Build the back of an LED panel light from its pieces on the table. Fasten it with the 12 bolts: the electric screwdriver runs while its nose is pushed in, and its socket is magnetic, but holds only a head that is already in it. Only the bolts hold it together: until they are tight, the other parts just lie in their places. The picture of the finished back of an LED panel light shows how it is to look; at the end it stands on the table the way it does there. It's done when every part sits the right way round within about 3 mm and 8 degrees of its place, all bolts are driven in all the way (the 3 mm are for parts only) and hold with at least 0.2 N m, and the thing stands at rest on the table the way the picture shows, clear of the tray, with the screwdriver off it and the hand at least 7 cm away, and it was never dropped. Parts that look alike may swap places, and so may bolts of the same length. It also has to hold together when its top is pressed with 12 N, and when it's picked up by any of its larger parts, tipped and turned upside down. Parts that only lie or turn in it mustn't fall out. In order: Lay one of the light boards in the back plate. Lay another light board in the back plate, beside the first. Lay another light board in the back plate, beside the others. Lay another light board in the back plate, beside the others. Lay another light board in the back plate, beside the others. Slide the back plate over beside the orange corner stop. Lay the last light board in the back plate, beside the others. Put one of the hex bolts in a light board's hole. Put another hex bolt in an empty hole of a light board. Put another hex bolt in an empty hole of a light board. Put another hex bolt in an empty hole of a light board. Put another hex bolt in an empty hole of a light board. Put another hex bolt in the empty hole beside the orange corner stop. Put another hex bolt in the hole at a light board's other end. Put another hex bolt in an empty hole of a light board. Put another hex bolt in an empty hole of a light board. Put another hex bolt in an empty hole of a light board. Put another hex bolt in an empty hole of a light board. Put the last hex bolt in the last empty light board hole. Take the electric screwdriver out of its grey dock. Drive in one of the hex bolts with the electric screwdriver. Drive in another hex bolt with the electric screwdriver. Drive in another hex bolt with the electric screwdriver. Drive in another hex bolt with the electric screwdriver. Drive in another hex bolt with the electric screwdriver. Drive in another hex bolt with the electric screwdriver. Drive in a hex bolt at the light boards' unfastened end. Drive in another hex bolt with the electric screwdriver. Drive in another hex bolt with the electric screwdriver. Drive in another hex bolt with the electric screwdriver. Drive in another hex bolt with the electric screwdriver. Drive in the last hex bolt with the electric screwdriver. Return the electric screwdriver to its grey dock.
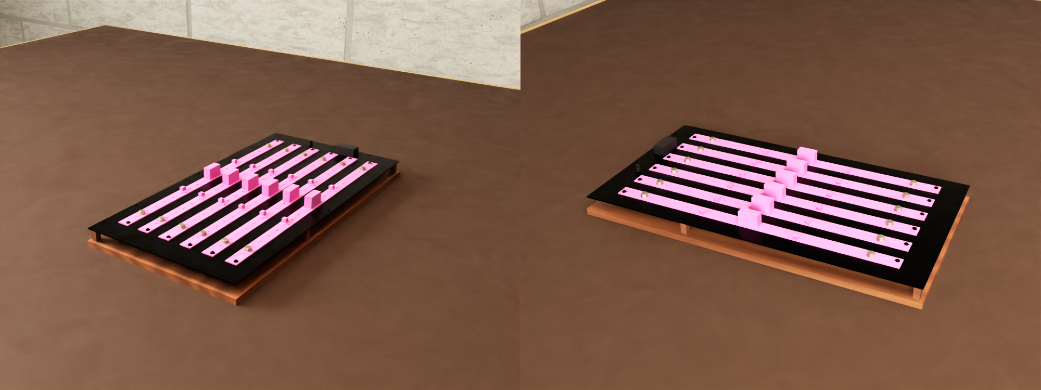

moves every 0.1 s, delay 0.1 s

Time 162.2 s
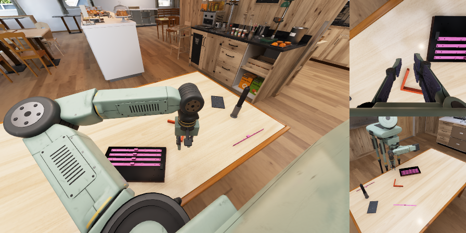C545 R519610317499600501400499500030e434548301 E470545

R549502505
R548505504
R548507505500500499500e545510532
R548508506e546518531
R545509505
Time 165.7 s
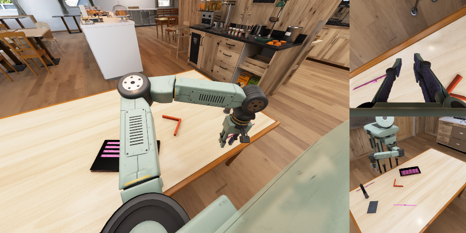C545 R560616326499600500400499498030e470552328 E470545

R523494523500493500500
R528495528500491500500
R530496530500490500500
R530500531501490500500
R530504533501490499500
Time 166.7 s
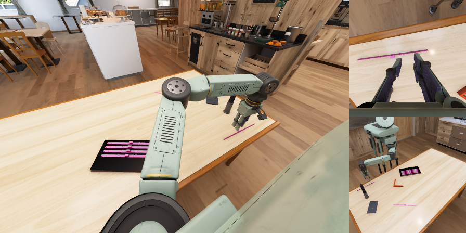C545 R590622357498600499407498464030e504560332 E470545

R524521522501493499500
R518517517501494499500
R512512513501496500500
R505506508501498500500
hold
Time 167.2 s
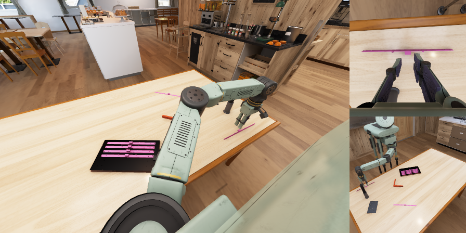C545 R598630365499600499410498456030e516566330 E470545

hold
hold
hold
R501500500
hold
R500500500
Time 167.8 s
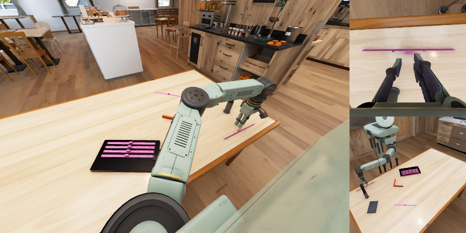C545 R598630366499600499410499456030e516566330 E470545

hold
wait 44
R499503501
R497508502500499500500
R496514502
R497517501
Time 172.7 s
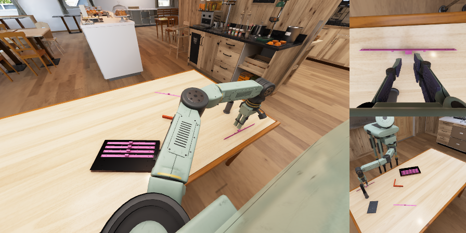C545 R597632366499600499411499455030e515566331 E470545

R499515499
R501509497501499500500
R503504495
R503501494
R503500494
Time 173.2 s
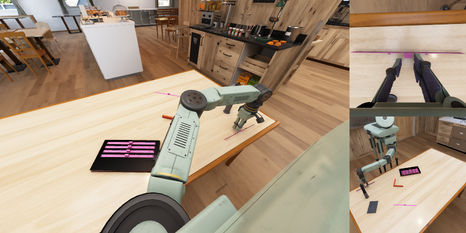C545 R598638364499600500411499454030e515569331 E470545

R502500496
R501500497
hold
R500500500
hold
hold
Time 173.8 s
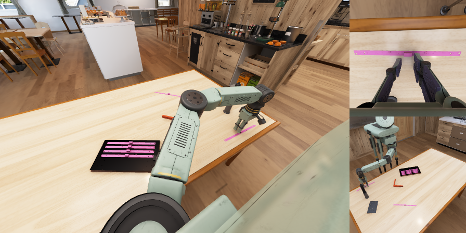C545 R598638363499600500411499454030e515569331 E470545

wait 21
R500501499
R501501497
R502502495
R504502494
R503502495
R502502496
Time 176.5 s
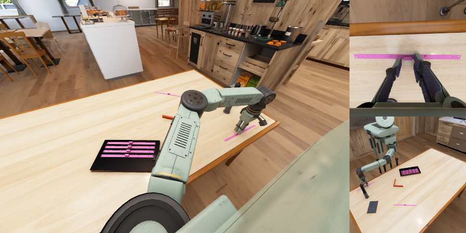C545 R600639361499600500411499454030e515569331 E470545

hold
hold
R500500500500500500483
hold
hold
hold
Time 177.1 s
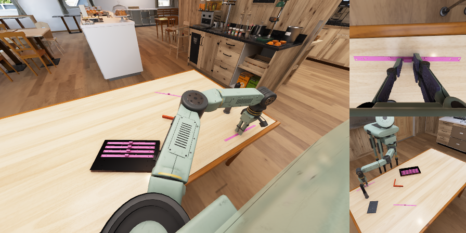C545 R600639360499600500411499454018e515569331 E470545

hold
hold
R500499500500500500494
hold
R500500500
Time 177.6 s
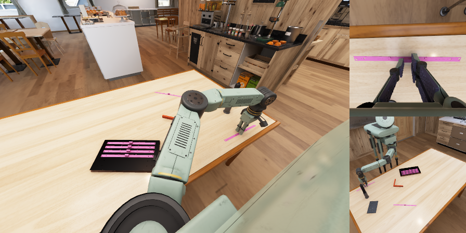C545 R600639360499600500411499454017e515569331 E470545

hold
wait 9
R500498500
R500493500
R499487499
R496480498499498500500
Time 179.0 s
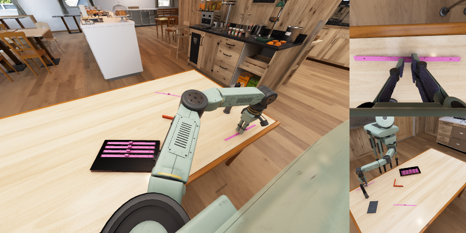C545 R600636360499600500411499454017e515568331 E470545

R489478496499495500500
R478480493500490500500
R467487489500485500500
R458492488499481500500
R453495488499478500500
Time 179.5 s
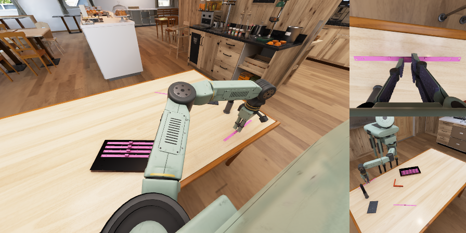C545 R586628356500600500423500436017e499560332 E470545

R453495487499477500500
R452496485499477501500
R452497484499477501500
R451498484499477500500
R451496484499478500500e453483485
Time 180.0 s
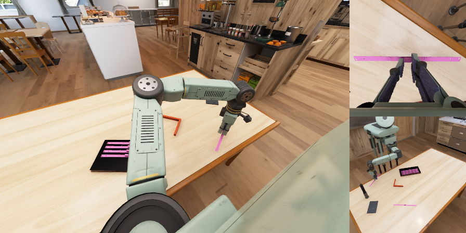C545 R561626348500600500456500410017e473554329 E470545

R451495484499478500500
R452496484499477501500e454499483
R453498485499477501500e455508483
R454498487499478500500
R453498487499478500500
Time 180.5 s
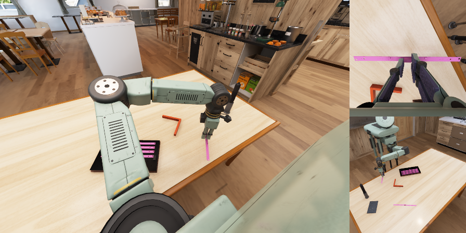C545 R535624339501600500497500400017e447551318 E470545

R454498486499478501500
R453499485500477501500e460499468
R453499485500477501500e458512467
R453500485499477500500
R454500485499478500500
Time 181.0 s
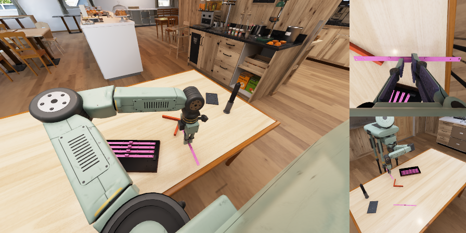C545 R510623331501600500538500407017e425552300 E470545

R453499485500477501500
R455500486500478501500
R456501486499478500500
R456500486499478500500
R454500486500478501500
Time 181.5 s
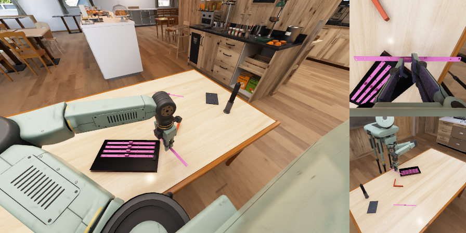C545 R485623323501600500572499431017e410550273 E470545

R453501485500478501500
R453502484499477500500
R453501485499477500500e491504448
R454500487500478501500
R454500486500478501500
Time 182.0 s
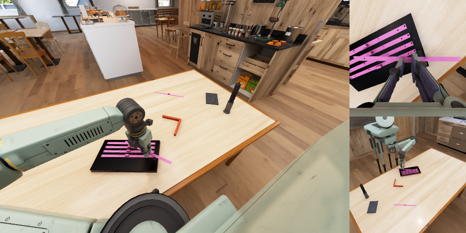C545 R463623315501600500593499463017e405552249 E470545

R456502486500479501500
R460506489500481500500
R467510492499484500500
R479514495499489501500
R490515498500494501500
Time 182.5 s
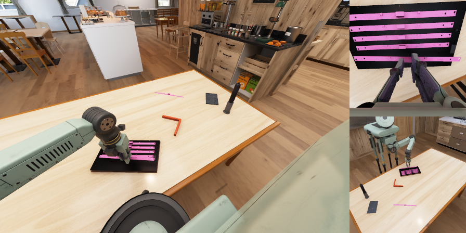C545 R441628309501600500600499498017e406554227 E470545

R496512500
R498508500
hold
hold
hold
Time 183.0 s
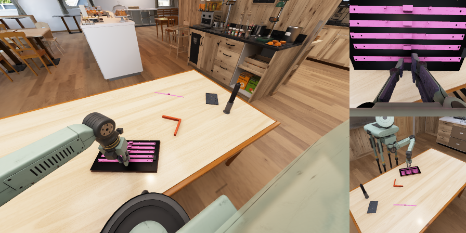C545 R440632309500600500600500500017e405556227 E470545

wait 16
R499500501
R498501502500500499500
R498503502
R499503502
R500503501
